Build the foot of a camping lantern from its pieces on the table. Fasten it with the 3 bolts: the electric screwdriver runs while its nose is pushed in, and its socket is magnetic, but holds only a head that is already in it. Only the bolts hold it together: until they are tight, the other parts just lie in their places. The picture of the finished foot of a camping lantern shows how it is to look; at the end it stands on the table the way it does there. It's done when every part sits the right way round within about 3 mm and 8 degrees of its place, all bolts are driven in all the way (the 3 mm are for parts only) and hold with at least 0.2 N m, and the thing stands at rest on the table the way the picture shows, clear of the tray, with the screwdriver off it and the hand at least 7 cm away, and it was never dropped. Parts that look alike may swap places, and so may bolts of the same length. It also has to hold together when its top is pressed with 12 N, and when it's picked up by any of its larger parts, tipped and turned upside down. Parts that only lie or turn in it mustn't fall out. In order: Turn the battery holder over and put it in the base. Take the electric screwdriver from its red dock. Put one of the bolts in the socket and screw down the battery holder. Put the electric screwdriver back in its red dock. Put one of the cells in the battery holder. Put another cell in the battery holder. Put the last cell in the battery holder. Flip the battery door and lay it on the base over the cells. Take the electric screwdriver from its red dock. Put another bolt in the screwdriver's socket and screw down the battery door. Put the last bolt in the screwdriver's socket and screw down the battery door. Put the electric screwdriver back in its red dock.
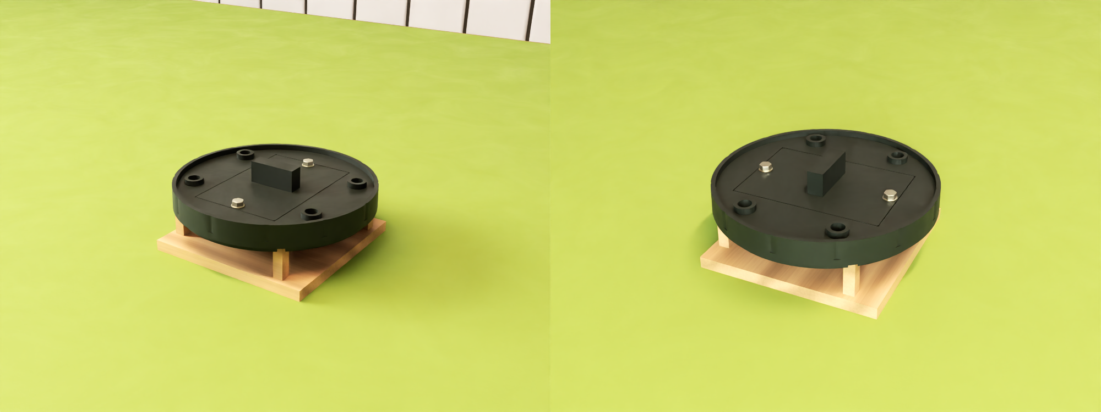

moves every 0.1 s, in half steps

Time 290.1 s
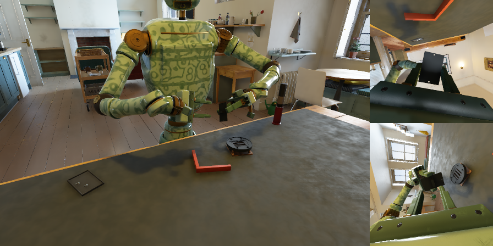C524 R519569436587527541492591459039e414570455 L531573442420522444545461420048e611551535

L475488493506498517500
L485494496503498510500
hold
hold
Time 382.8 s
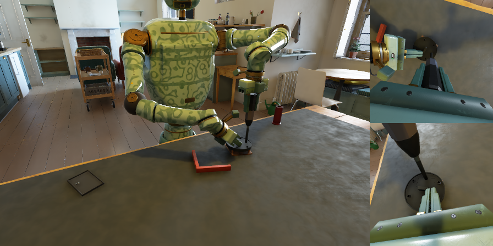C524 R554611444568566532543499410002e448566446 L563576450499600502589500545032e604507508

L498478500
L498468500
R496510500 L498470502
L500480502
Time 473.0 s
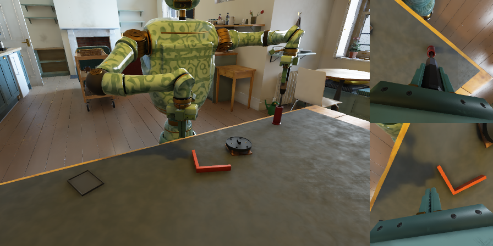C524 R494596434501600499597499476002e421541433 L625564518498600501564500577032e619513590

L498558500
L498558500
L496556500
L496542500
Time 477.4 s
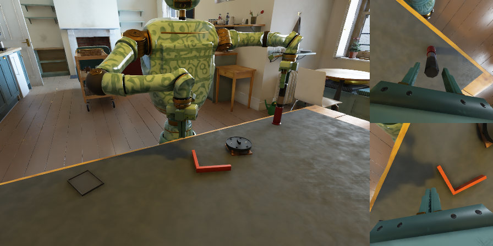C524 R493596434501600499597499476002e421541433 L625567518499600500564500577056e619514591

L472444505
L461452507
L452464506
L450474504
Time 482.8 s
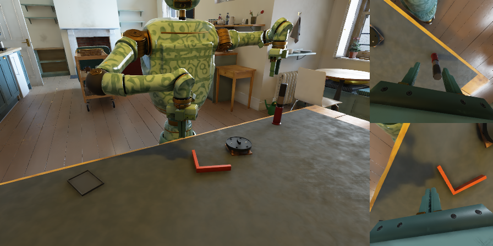C524 R493596434501600499597499476014e421541433 L610555519499600501564500577056e619512590

R500498500500500500540
R498498502500500500514
hold
R500500500
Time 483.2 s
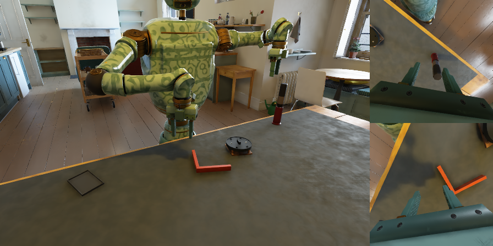C524 R493596434501600499597499476056e421541433 L610555519499600501564500577056e619512590

hold
hold
hold
hold
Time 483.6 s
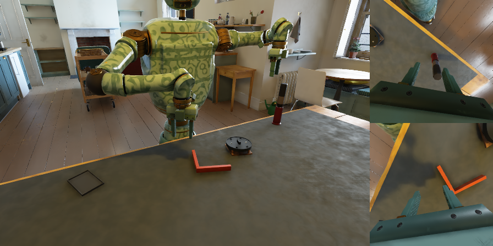C524 R494596434501600499597499476056e421541433 L610555519499600501564500577056e619512590

hold
hold
hold
hold
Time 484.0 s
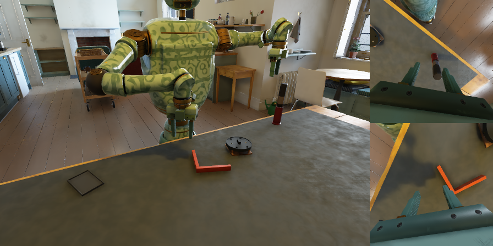C524 R494596434501600499597499476056e421541433 L610555519499600501564500577056e619512590

done
